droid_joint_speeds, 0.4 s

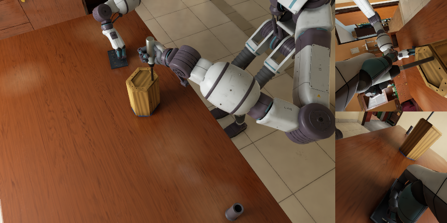R joints 74 54 -51 83 103 -76 -77, 709 -343 1, 0 2 -100, -2 100 2, 0, tips 24 50 133, 28 66 135, 9 55 83. L joints 95 52 -62 114 -80 35 82, 750 32 320, 80 -45 -40, 51 86 3, 0, tips 83 -119 97, 31 -49 96, 7 -42 80. Torso joints 413. Base. Camera 962 710 1008, -26 -49 -83, -89 46 1

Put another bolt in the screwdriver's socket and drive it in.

[0.01, 0.01, 0.01, 0.03, 0.00, -0.01, 0.03, 1.00, 0.000, 0.000, 0.000, 0.000, 0.000, 0.000, 0.000, 0.000, 0.000, -0.26, 0.07, 0.23, -0.01, 0.40, -0.15, -0.39, 1.00, 0.000, 0.000, 0.000, 0.000, 0.000, 0.000, 0.000, 0.000, 0.000, 0.000, 0.000, 0.000, 0.000]
